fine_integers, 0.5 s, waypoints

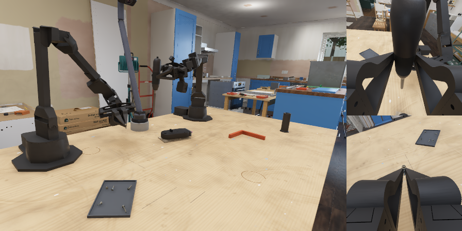R 189 -231 109, 84 -19 -50, -28 -95 -10, 2. L 237 -108 301, -21 -93 -31, -98 19 8, 32. Camera 836 -689 337, -64 74 -23, 75 66 4
18892,-23137,10851,26374,-4593,15403,190,23700,-10831,30117,12997,-14902,8477,3205

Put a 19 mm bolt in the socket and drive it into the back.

15187,-14627,12138,26211,141,17672,0,23706,-10836,30094,13015,-14902,8456,2187
